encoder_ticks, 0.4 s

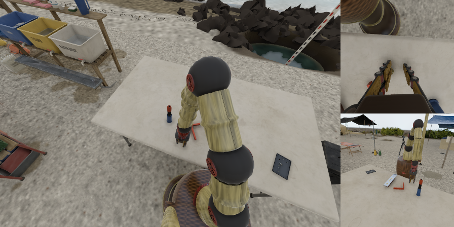R joints -27 34 12 130 -3 4 -144, 375 176 34, 0 0 -100, 11 99 0, 36. Torso joints 244. Base. Camera 45 206 960, 52 8 -85, 16 -99 0
1740,2437,2189,3525,2018,2089,406,36,244,0,0,2048

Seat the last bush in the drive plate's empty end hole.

1752,2428,2181,3523,2026,2108,385,36,244,0,0,2048
